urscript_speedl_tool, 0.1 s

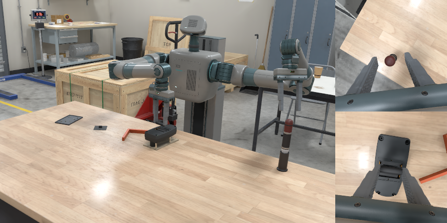R -15 607 1695, 0 100 1, -77 -1 64, 51. L 532 439 1442, 2 95 -32, -100 0 -5, 63. Camera 730, 1 31 95, 100 -3 0

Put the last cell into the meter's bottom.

speedl(in_tool([0.000, 0.000, 0.000, 0.00, 0.00, 0.00]), a=5) # right
rq_move(167) # right
speedl(in_tool([-0.012, -0.010, 0.048, 0.01, 0.03, 0.00]), a=5) # left
rq_move(129) # left
